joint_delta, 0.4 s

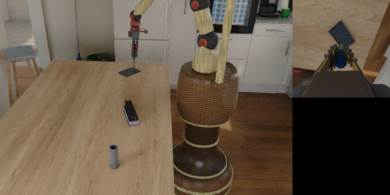R joints 35 21 23 95 4 40 -51, 514 -321 155, 4 3 -100, 22 -98 -2, 29. Torso joints 204. Base. Camera 330 1735 944, 4 -87 -49, -100 -5 1

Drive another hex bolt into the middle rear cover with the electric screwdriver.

R500502502500500496500486 B500500500
